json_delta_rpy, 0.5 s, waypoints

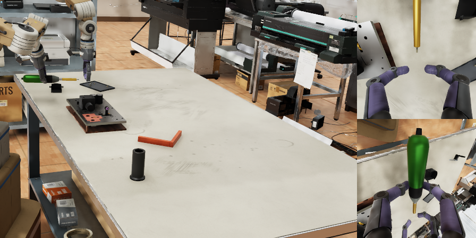R 285 123 861, 7 54 -84, -23 83 51, 21, tips 0 -21 145, 0 17 146. L 458 172 848, 1 -2 -100, -30 95 -2, 30, tips 0 24 130, 0 -22 131. Base. Camera 833 -2004 1457, 2 94 -33, 100 1 8

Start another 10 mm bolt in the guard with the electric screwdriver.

{"right": {"position": {"x": -3.1, "y": -36.8, "z": 80.6}, "rotation": {"roll": 6.4, "pitch": 7.7, "yaw": -14.7}, "grip": 0.05, "thumb": {"thumb_x": 0.0, "thumb_y": 26.8, "thumb_z": -12.9}, "index": {"index_x": 0.0, "index_y": -35.5, "index_z": -19.4}}, "left": {"position": {"x": 3.5, "y": -45.8, "z": 25.5}, "rotation": {"roll": -22.9, "pitch": 1.1, "yaw": 30.1}, "grip": 0.37, "thumb": {"thumb_x": 0.0, "thumb_y": 7.5, "thumb_z": -0.3}, "index": {"index_x": 0.0, "index_y": -8.5, "index_z": -0.2}}}
